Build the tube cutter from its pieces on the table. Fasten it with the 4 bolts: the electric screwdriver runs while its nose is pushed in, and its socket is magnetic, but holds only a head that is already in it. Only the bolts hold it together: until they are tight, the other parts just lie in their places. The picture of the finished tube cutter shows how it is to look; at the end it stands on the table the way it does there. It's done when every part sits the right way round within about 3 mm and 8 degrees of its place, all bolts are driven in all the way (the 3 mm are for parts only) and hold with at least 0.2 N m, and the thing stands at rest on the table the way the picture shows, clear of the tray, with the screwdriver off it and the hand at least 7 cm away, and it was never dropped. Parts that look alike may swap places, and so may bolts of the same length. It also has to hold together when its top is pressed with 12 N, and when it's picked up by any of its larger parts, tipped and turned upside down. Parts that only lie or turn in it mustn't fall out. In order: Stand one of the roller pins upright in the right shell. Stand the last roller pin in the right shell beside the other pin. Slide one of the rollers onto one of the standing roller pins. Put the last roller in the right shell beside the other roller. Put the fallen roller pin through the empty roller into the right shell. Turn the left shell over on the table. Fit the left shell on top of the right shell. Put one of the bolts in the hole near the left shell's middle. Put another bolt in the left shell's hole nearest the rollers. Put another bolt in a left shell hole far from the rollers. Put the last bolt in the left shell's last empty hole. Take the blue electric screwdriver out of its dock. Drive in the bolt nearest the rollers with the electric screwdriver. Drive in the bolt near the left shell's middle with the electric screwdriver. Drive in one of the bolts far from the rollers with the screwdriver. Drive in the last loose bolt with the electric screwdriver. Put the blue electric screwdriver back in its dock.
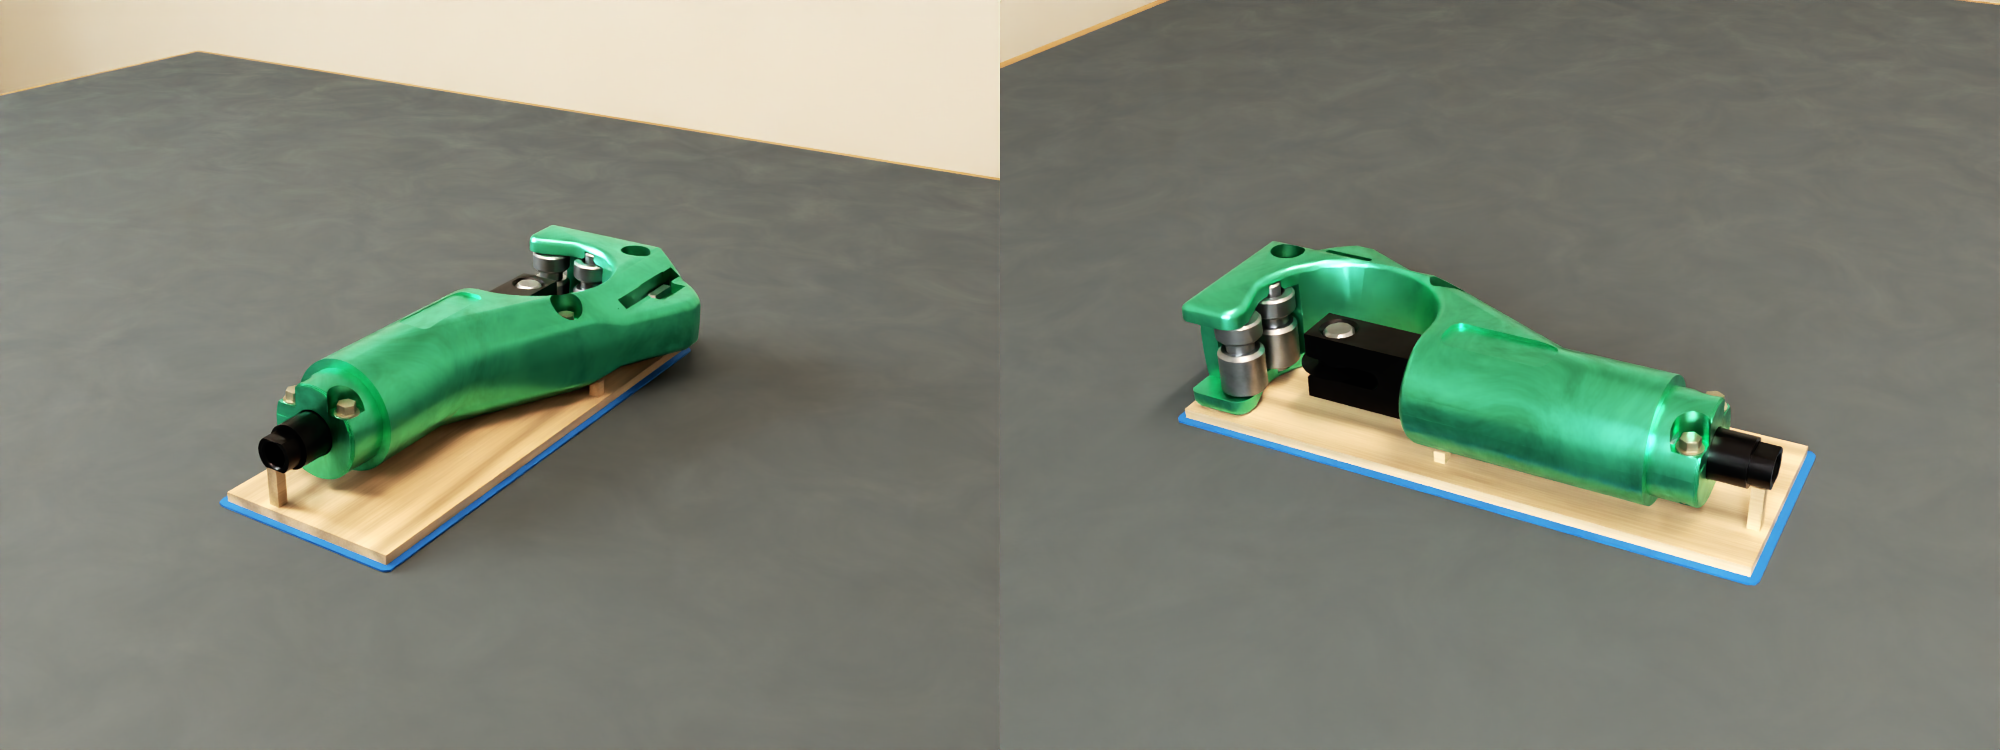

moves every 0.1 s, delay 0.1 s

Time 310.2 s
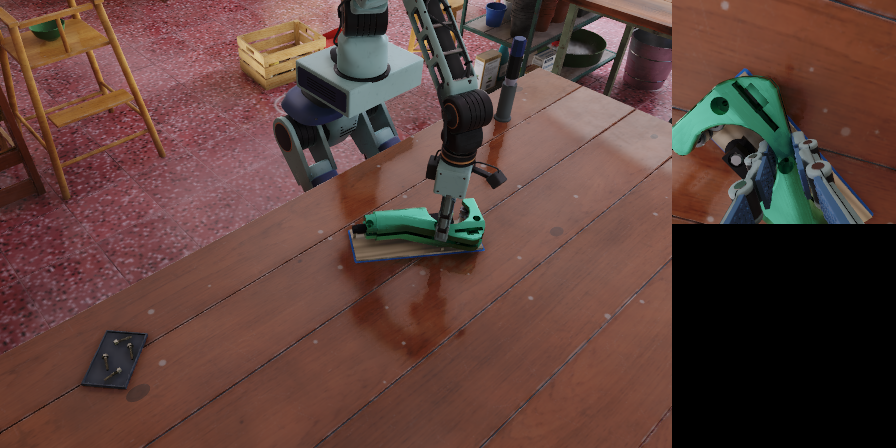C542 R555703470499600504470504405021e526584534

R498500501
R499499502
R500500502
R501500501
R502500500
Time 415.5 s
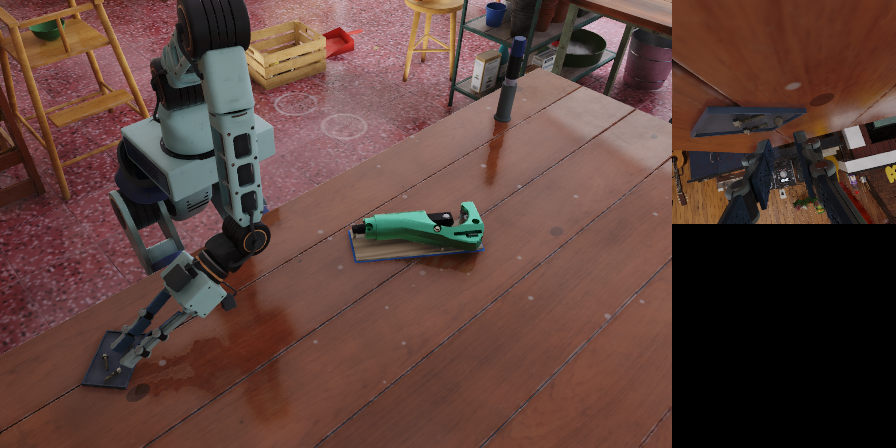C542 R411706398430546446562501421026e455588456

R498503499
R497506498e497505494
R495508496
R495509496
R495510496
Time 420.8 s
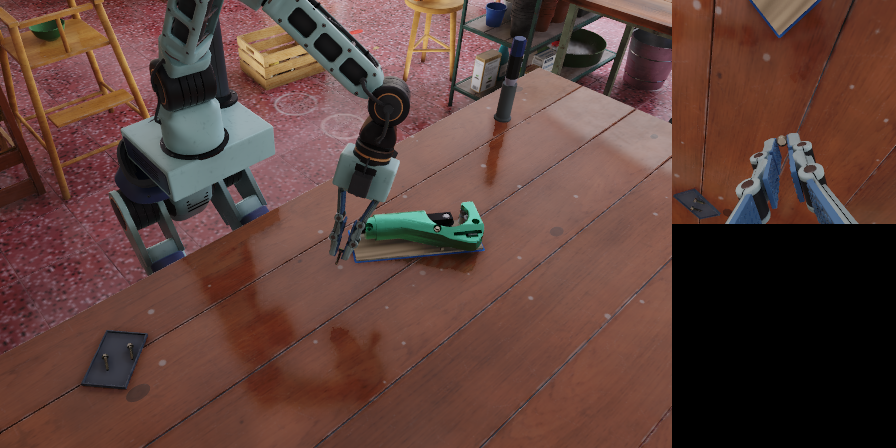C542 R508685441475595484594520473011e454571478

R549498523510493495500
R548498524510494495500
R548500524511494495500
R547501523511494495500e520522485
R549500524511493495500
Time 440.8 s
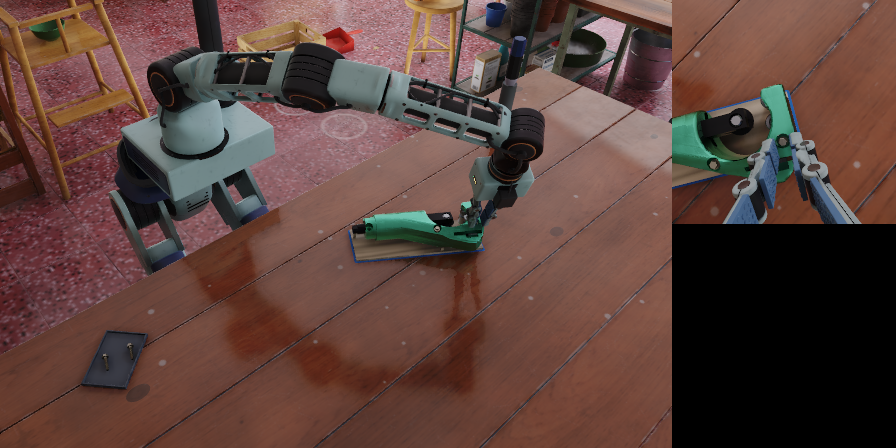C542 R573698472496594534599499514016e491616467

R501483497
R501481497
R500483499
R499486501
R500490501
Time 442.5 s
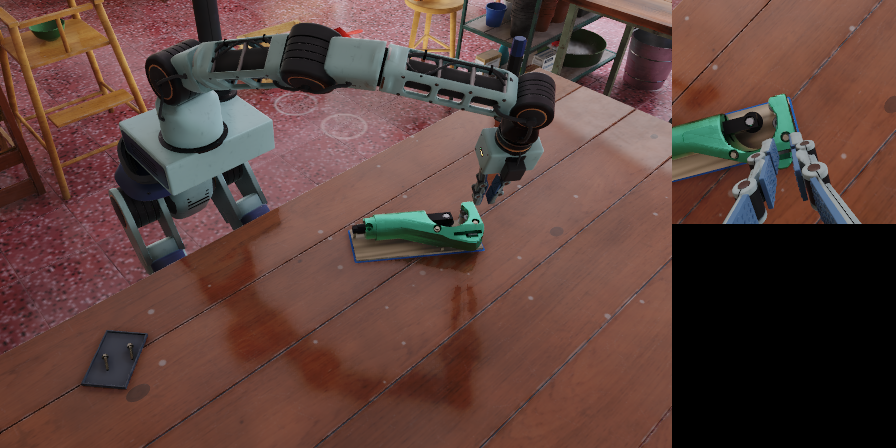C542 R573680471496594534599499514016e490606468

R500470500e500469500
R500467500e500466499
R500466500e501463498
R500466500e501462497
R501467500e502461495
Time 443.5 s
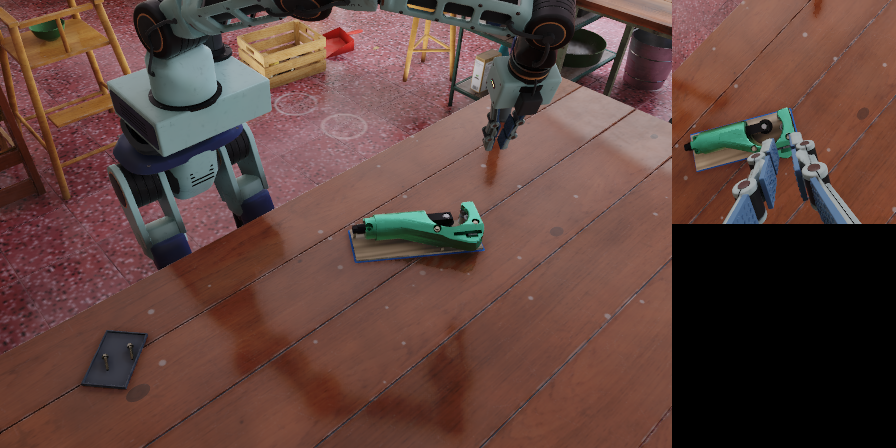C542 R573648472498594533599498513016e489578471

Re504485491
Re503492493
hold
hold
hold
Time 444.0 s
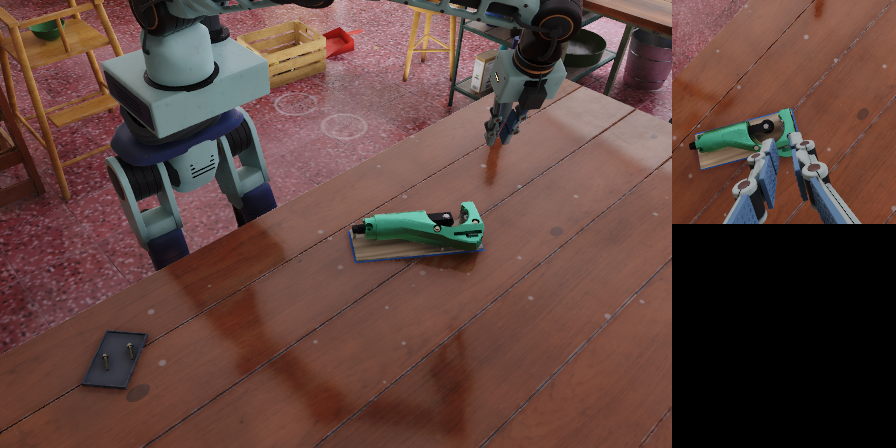C542 R573647471496594534599499514016e490573468

hold
hold
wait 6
R497500499
R490501498499500500500
R482503494
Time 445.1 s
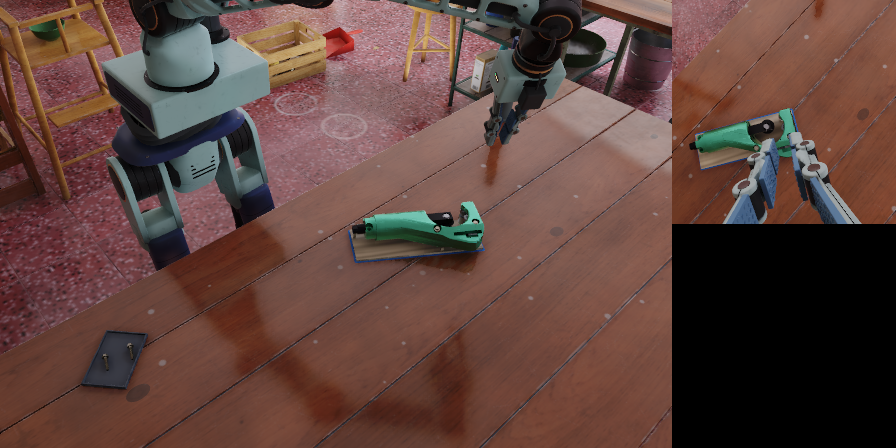C542 R572647471496594534599499514016e488571467

R474506490498500499500
R466509488497499499500
R458510487496499499500
R454510485496499499510
R453509482495499499500
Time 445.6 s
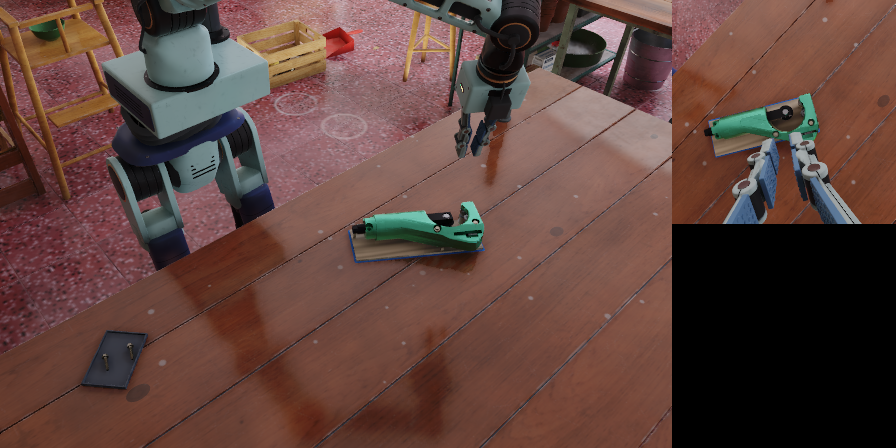C542 R555651466498596528599498515016e471556460

R452510482494498499500
R452510483494498499500
R452510484494498499500
R452511483494498499500
R452511483494499500500
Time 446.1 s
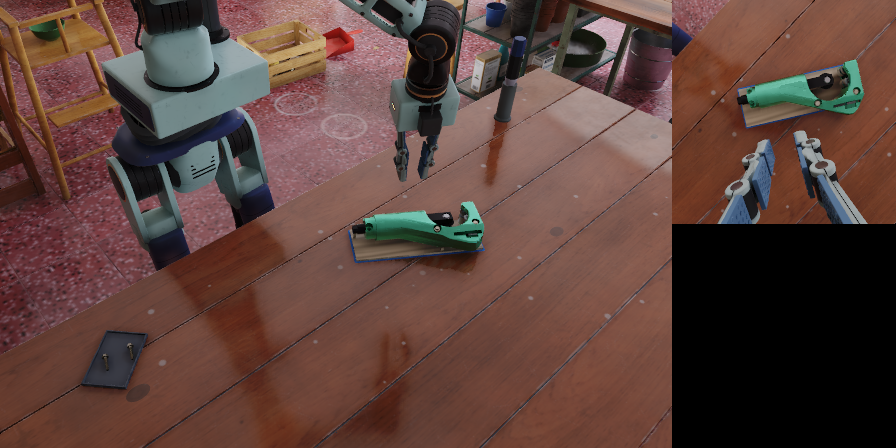C542 R529657456500598517598497518026e452543460

R452512482494499500500
R452512482494498499500
R451511483494498499500
R452510483494499499500e473486508
R454511483493499499500
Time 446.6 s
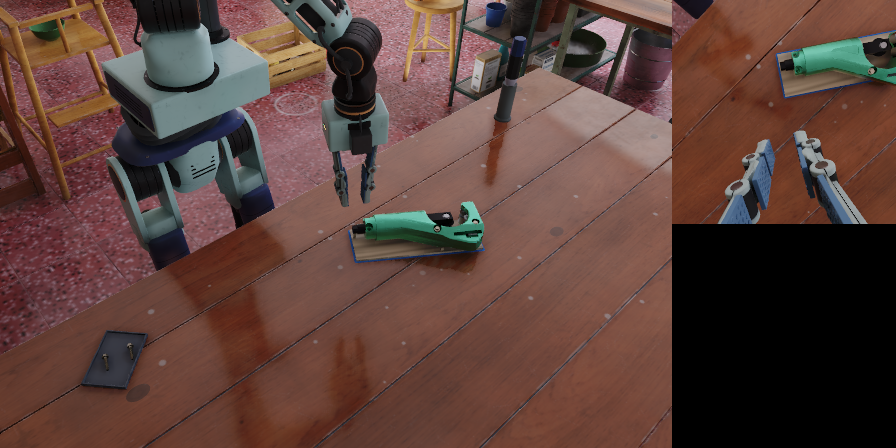C542 R505663448502600507598496521026e439535463

R455511483493498499500
R454511484493498499500
R452512484493499499500
R452513484494499499500
R452513483493498499500
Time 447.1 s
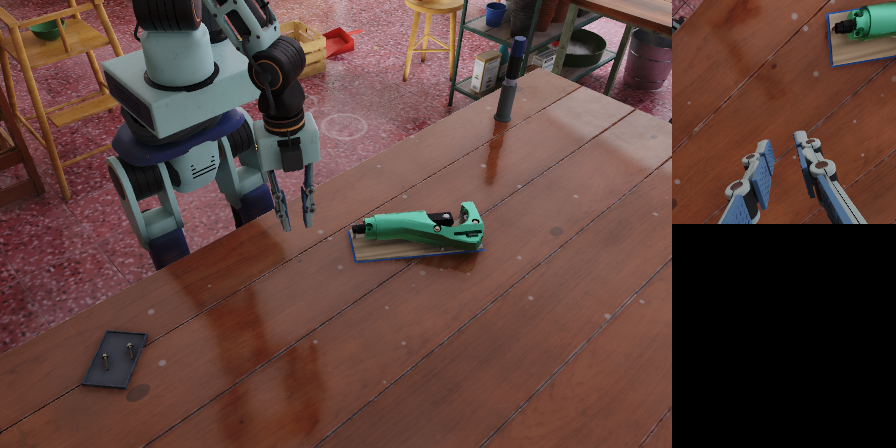C542 R477670438506600494597496524026e426529469

R452513482493498499500
R453512483493498499500
R453512482492499499500
R455512484492499499500
R459512486493499499500
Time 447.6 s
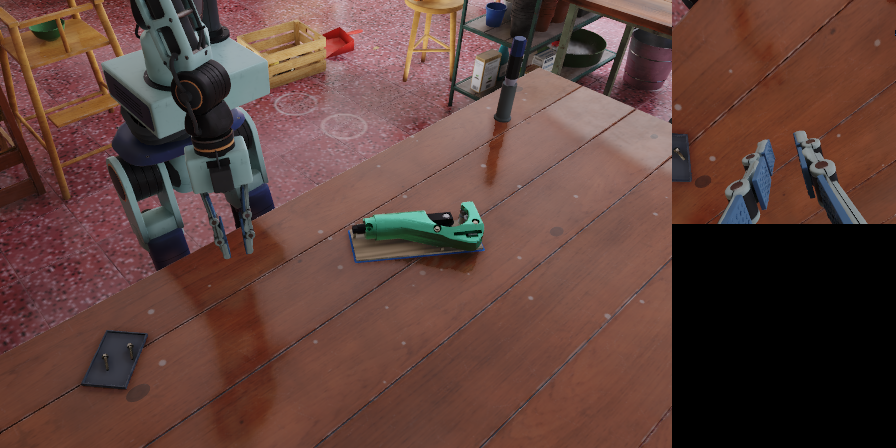C542 R452677428509598481596496528026e423528471

R462511486494499499500e525505495
R461511484493498499500
R456512481492498499500
R454514481491498499500
R453516481491499499500
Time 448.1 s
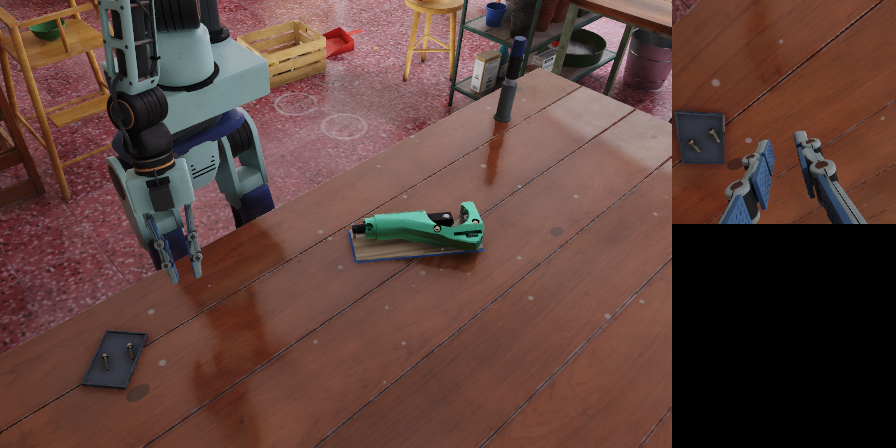C542 R432683421513595471595496531026e430532465

R455516481490499499500
R457517481490498498500
R461517482490498498500
R464518484490498498500
R470519486491498498500
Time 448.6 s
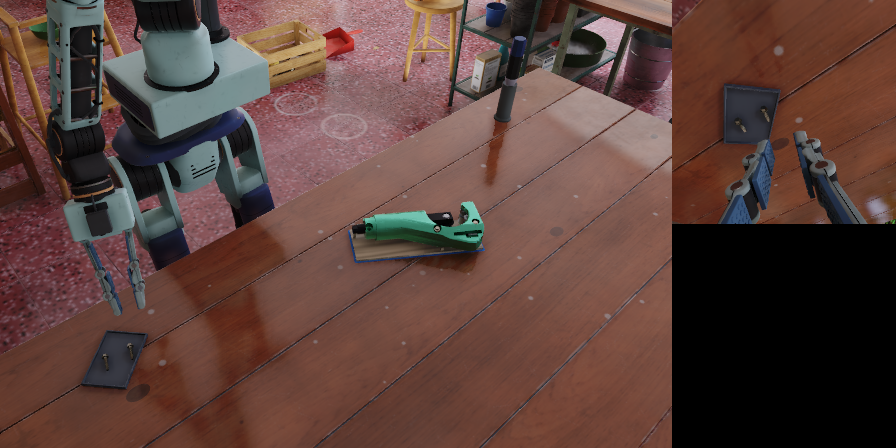C542 R409692411519587455594498535026e423547449

R475519487492499498500
R483518489493499499500
R491517491495499499500
R497513494497500500500
R500509497
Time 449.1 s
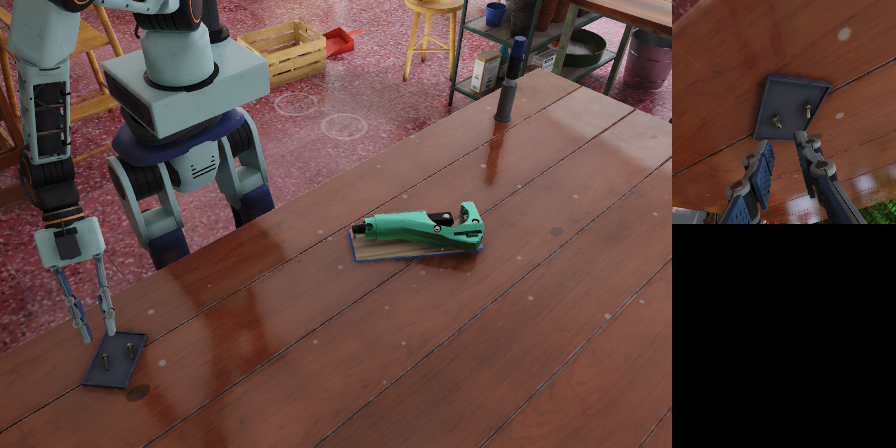C542 R397702404523580444592500538026e411565438

R501505499
R501502499500500500500
R500500500
hold
hold
hold
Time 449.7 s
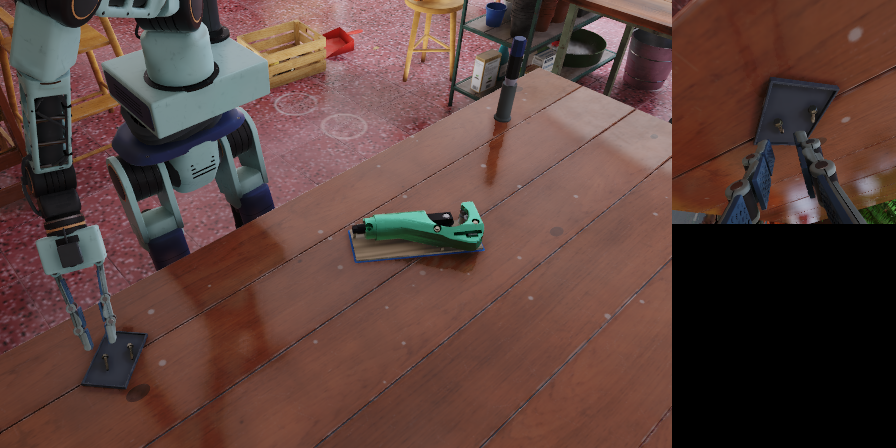C542 R397704404523579444593501538026e411566437

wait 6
R500500500500500500490
R500503499
R501507498
R502510496
R502512495500499500500e504513494
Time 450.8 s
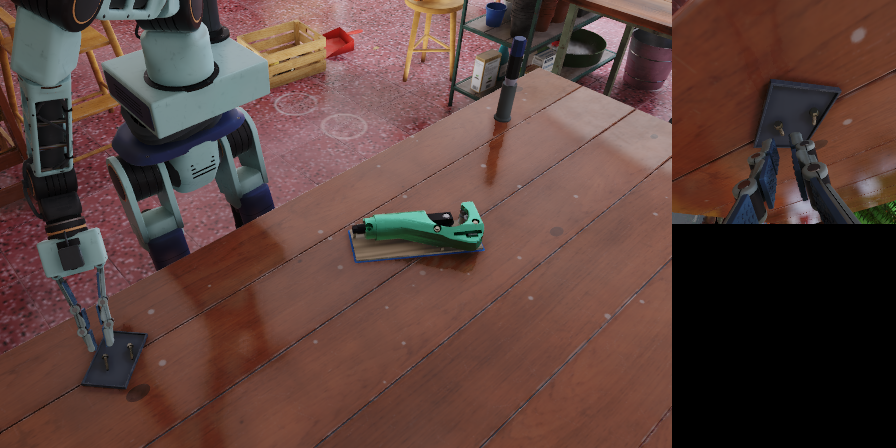C542 R398706403523579444593500538016e411567437

R501511496e508514493
R501510496
R501509496e508511495
R501507498
R501503499
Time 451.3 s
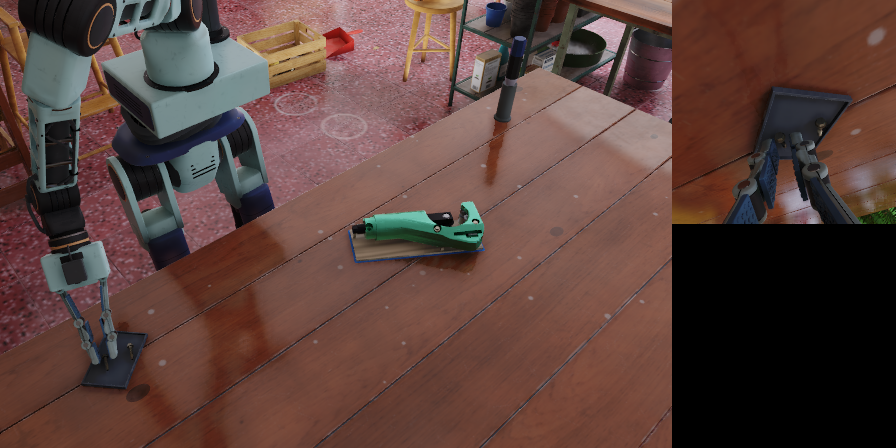C542 R398712401523579444592500539016e415575433

R500501500
hold
R500500500500500500484
hold
hold
hold
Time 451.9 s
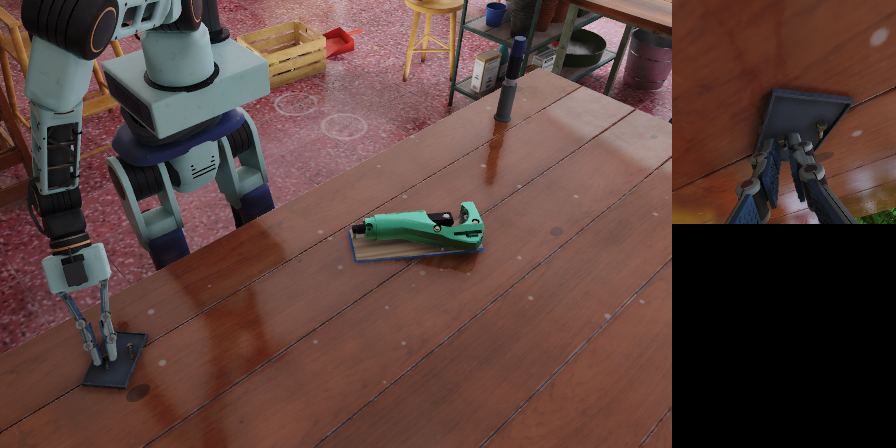C542 R398712401523579444592500539011e415575433

hold
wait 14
R500499500
R500494500
R500486501501500501500
R501477503504500501500
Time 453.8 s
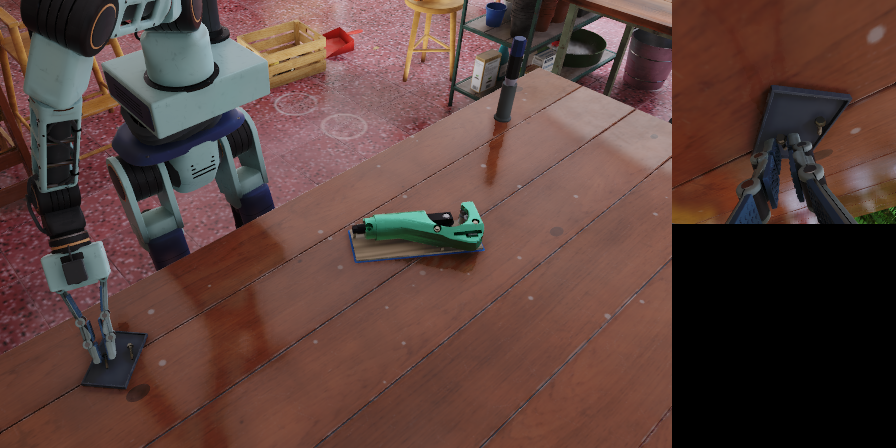C542 R398710401523580444592501539010e415574434

R504471507507501502500
R508474515512502503500
R513480524516504504500
R518490532518504504500
R524498538518504504500
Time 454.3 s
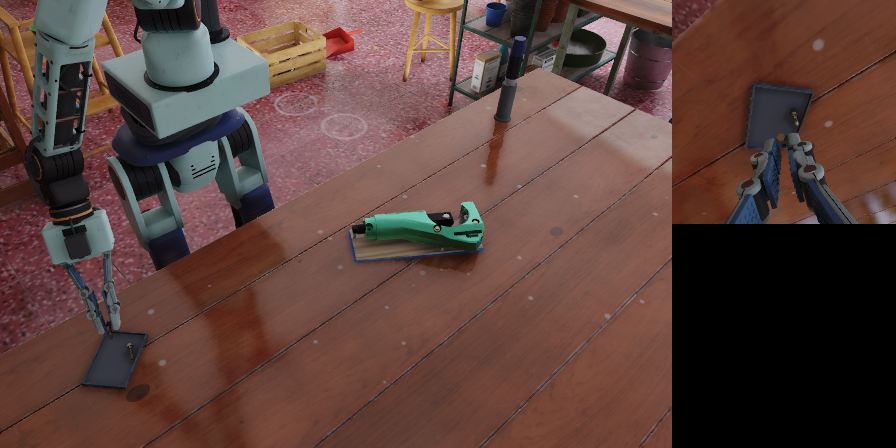C542 R404698411516592463594498534010e426552445

R528504540516504504500
R531507541515505504500
R533507541513505503500
R534506540512505502500
R536505538511504501500
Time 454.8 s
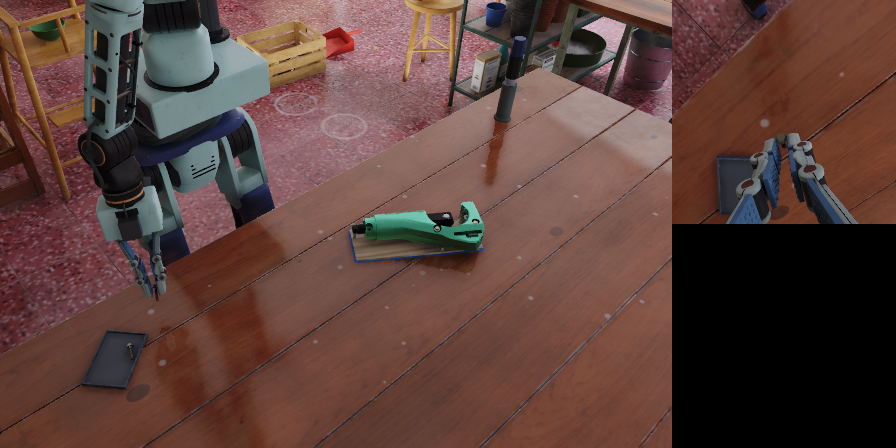C542 R420700433507599486597496525010e437546451

R539505536510504501500
R540504533508504502500
R541503531507504501500
R543500529507504501500
R545497528507504500500
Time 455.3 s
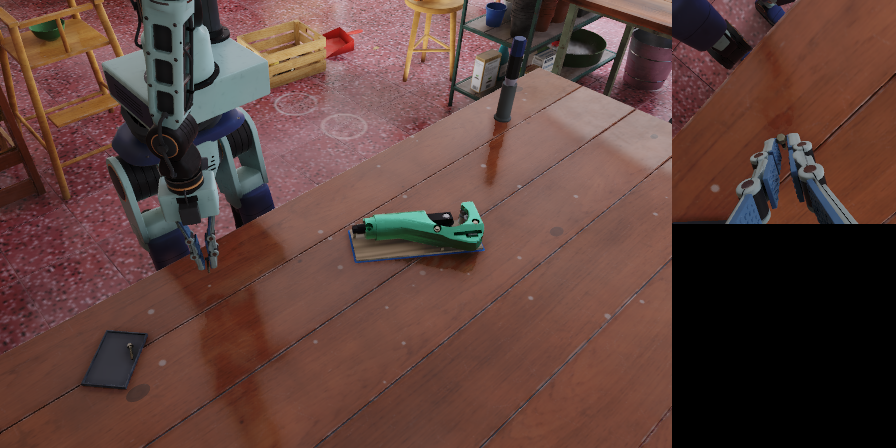C542 R439702449504600499598496517010e446545455

R545494526507504500500e469496494
R545492524507505500500
R546491521508505500500
R547491521509504499500
R548489518509504499500
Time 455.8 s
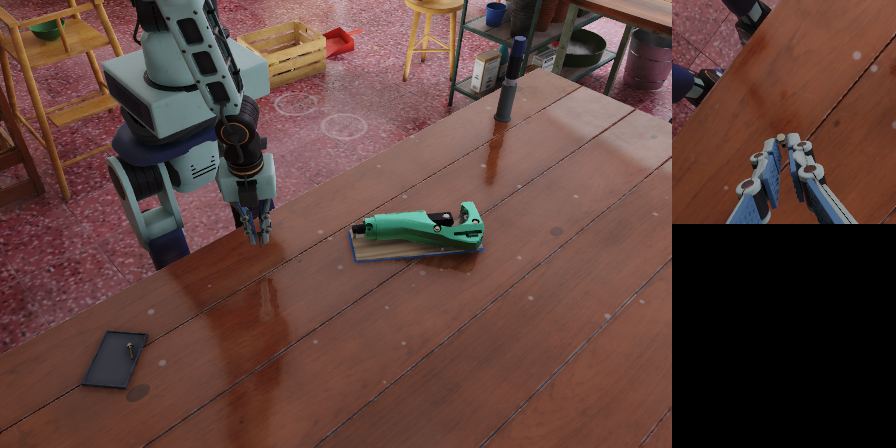C542 R464698462502599512600497509010e436544453

R549487514510505499500
R549486512512505499500
R549484509513505499500
R549483507515505500500
R548485506517504500500
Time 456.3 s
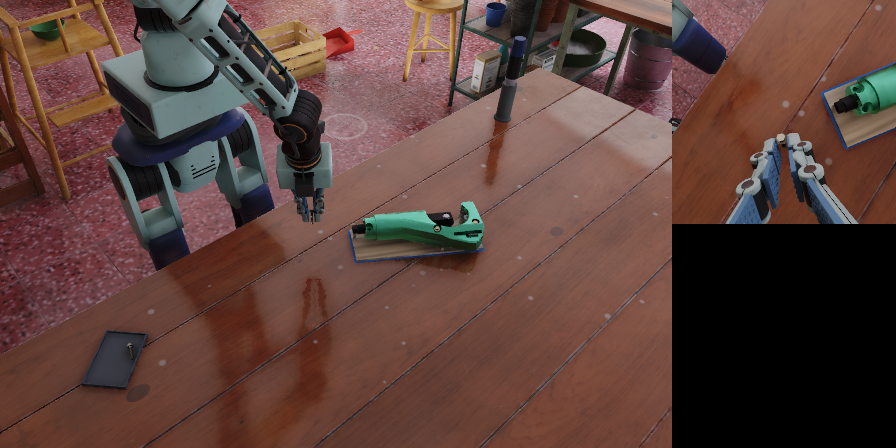C542 R490690469504595531600496499010e432553445

R545489503518504499500
R540493500518504499500
R533499500517504500500
R526506500515504500500
R520514500513503500500
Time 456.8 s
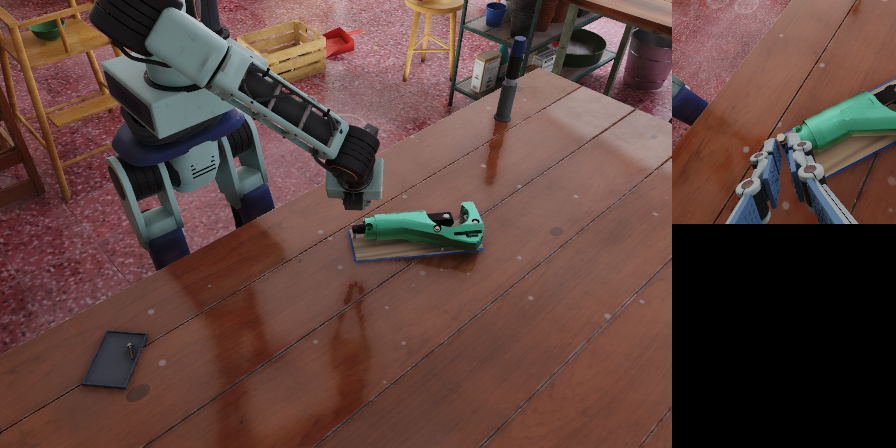C542 R513686470506578562600499491010e437579433

R514520499510502499500
R508522499506502500500
R503520500503501500500
R500515500
R499510500
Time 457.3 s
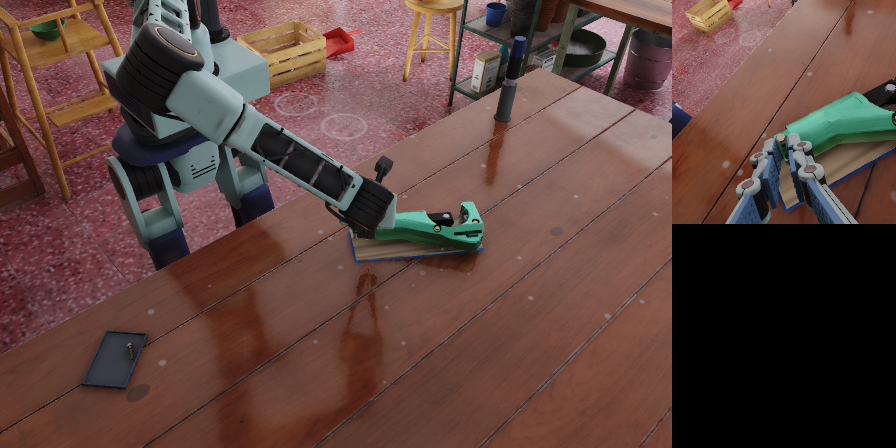C542 R517696470508571570599500489010e440594431

R499505499
hold
hold
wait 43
R500502500500500499500
R500503500499500498500
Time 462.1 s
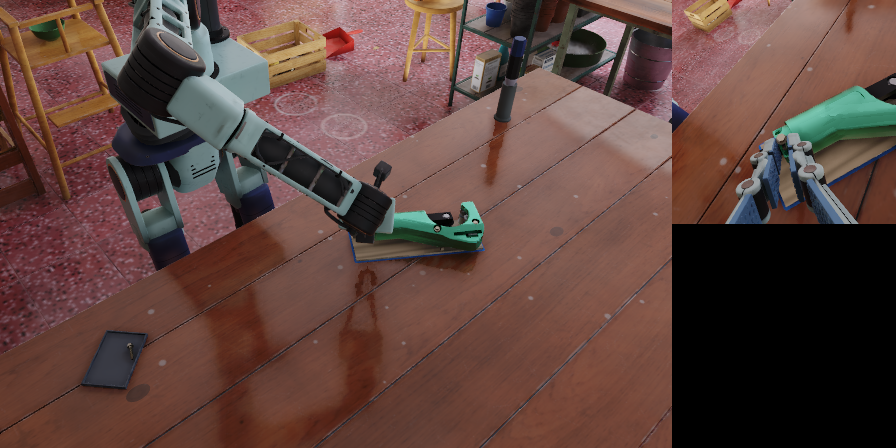C542 R517697470508571570599500488010e440595430

R500503500
R500503500
R500504500
R500504500
hold
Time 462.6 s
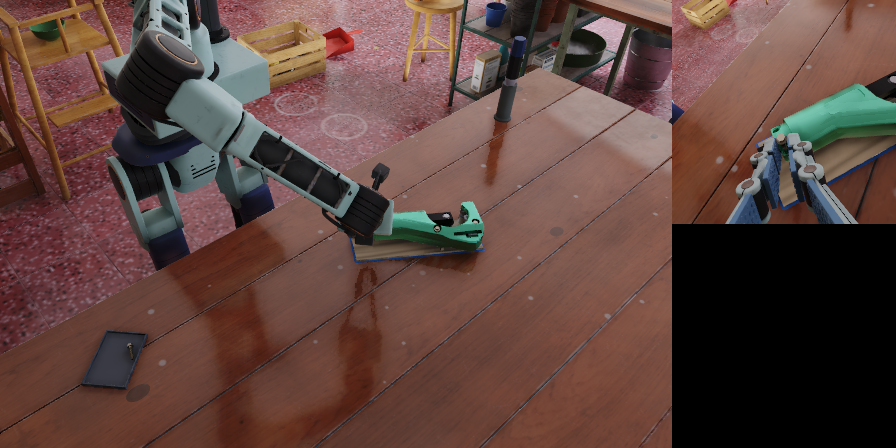C542 R517699470509572569599498488010e440596430

R500502500
hold
R500502500
hold
R500502500
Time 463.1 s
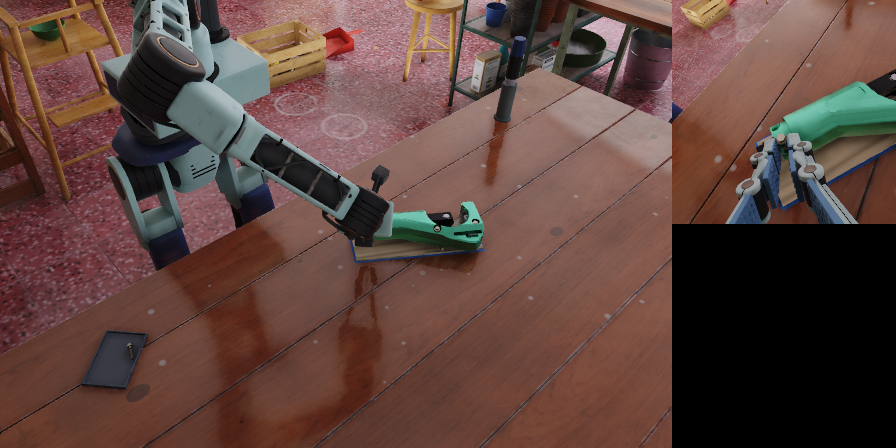C542 R517700470509572569599498488010e440596430

R500502500
R500500500
hold
hold
hold
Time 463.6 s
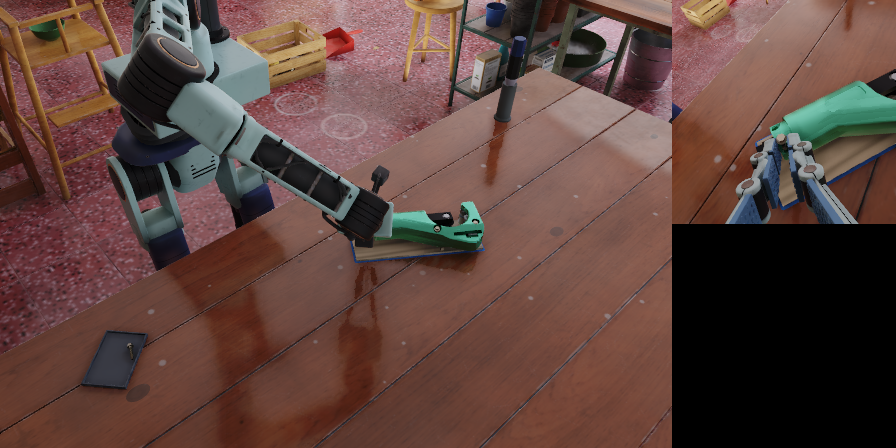C542 R517700470509572569599498488010e440596430

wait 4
R500500499
hold
hold
hold
R500500501
hold
hold
R499501500
hold
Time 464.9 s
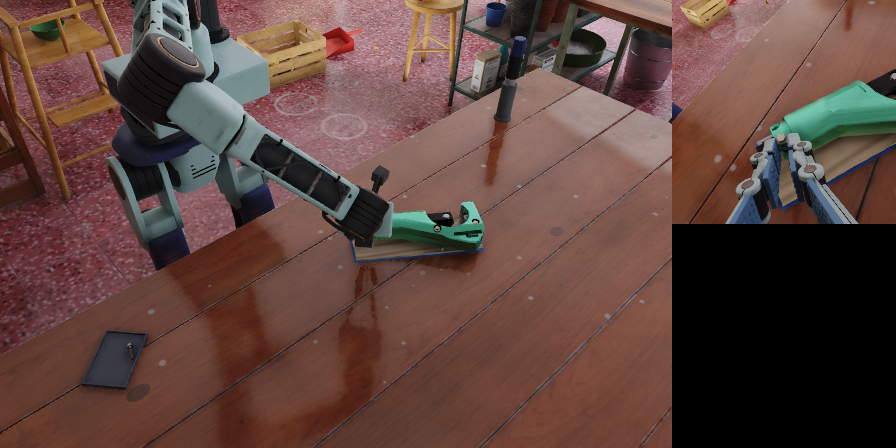C542 R517700470509572569599498488010e440596430

R500501499
R501501499500500500500
R501501500
hold
R501500501
R500500501
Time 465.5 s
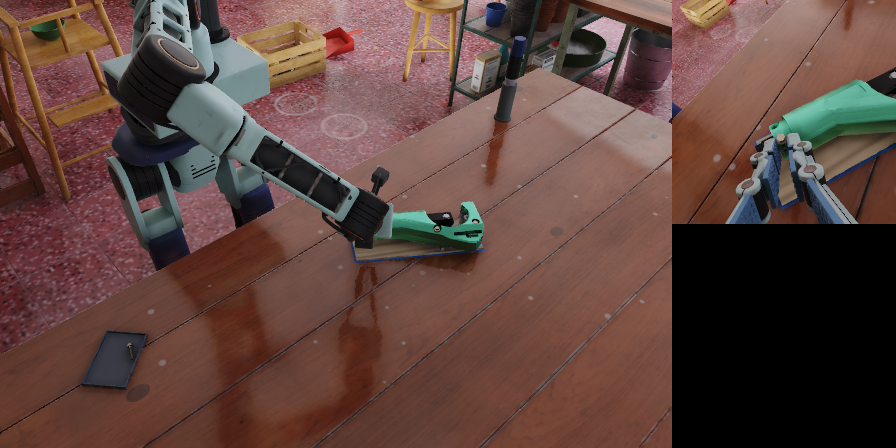C542 R517701470509572569599498488010e440597430

hold
R500502500
R500503500
R500503500
R500503500
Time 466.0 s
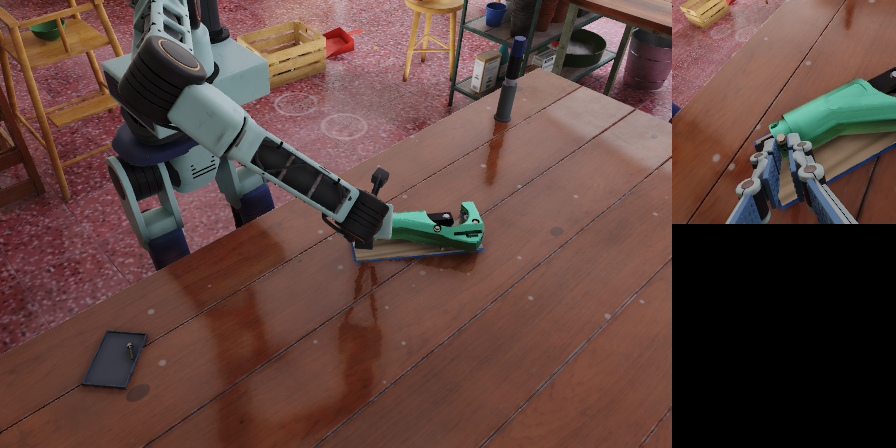C542 R517701470509572569599498488010e440597430

R500504500
R500504500
R500504500
R500503500
hold
